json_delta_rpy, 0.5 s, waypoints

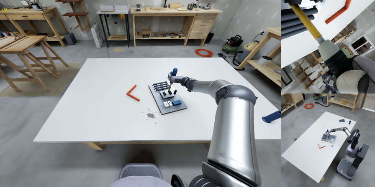R 712 -241 937, 99 1 -11, -3 98 -18, 0, tips 14 54 99, 17 60 105, 4 33 102, -10 44 100. Base. Head 0 50. Camera 127 -1 1403, 65 0 -76, 0 -100 0

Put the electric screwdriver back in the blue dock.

{"arm": {"position": {"x": 0.0, "y": -0.6, "z": -4.4}, "rotation": {"roll": -0.2, "pitch": -0.3, "yaw": -0.1}, "thumb": {"thumb_x": 1.0, "thumb_y": 12.6, "thumb_z": -7.4}, "index": {"index_x": 0.1, "index_y": -6.1, "index_z": -1.1}, "middle": {"middle_x": 0.0, "middle_y": -4.5, "middle_z": -2.5}, "ring": {"ring_x": 0.0, "ring_y": 0.7, "ring_z": 0.5}}, "base": {"forward": 0.0, "left": -0.1, "turn_left": 0.0}}
